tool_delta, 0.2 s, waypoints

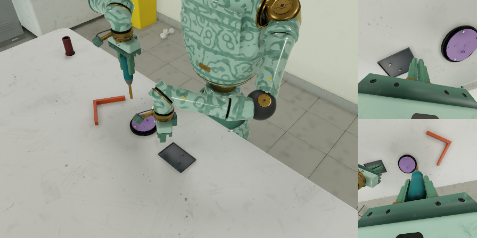R -175 628 875, 0 100 0, -72 0 70, 33. L -54 811 718, -5 100 7, -15 -7 99, 4. Camera 1630, 0 71 71, 100 0 0

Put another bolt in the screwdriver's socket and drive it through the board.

R500500499500500500490 L493490500506495546503
